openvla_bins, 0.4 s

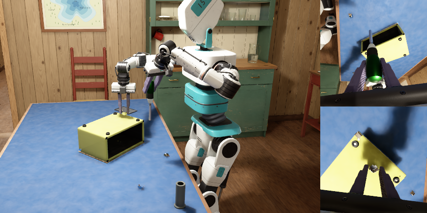R -205 27 1871, -2 93 36, 100 3 -3, 30. L -52 -83 1576, -32 64 70, -83 17 -54, 38. Base. Camera 829, 1 -95 -33

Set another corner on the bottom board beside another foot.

128 120 128 50 129 133 51 128 128 128 128 128 128 1 128 128 128
